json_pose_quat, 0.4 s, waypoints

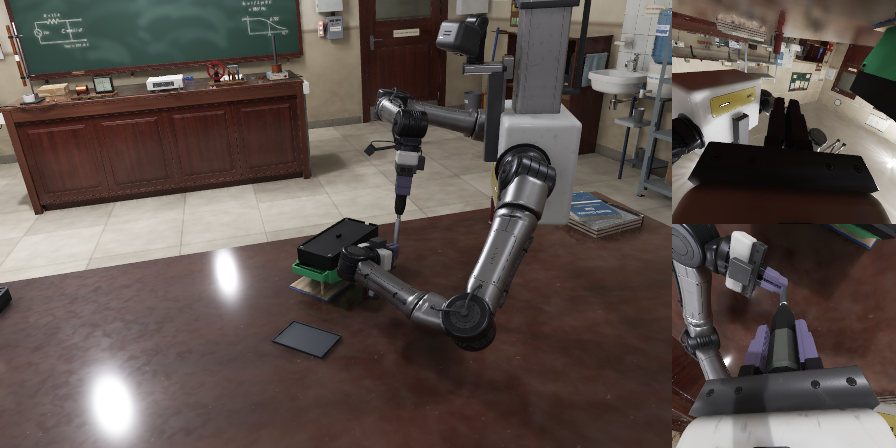R 339 146 297, 11 21 -97, 13 -97 -19, 29. L 363 189 130, -49 -85 -22, 87 -50 0, 4. Base. Camera 232 1435 779, 20 -89 -41, -98 -20 -6
{"right": {"position": [0.339, 0.146, 0.297], "rotation": [0.101, -0.991, -0.059, -0.063], "gripper": 0.029}, "left": {"position": [0.363, 0.189, 0.130], "rotation": [0.312, 0.675, 0.392, -0.542], "gripper": 0.004}, "base": [0.000, 0.000, 0.000]}

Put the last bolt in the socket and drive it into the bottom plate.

{"right": {"position": [0.340, 0.147, 0.294], "rotation": [0.101, -0.991, -0.061, -0.066], "gripper": 0.000}, "left": {"position": [0.364, 0.190, 0.132], "rotation": [0.312, 0.674, 0.391, -0.543], "gripper": 0.006}}
